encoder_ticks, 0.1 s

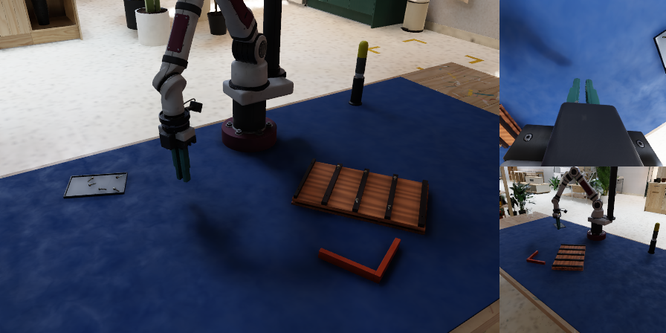R joints 60 32 116 -9 41 -5, 177 -297 62, -1 6 -100, -92 -40 -1, 10. Camera 1036 -634 653, -72 44 -53, 52 85 1
2729,2417,3365,1945,2512,1989,10

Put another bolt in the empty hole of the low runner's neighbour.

2810,2398,3404,1954,2389,1937,10
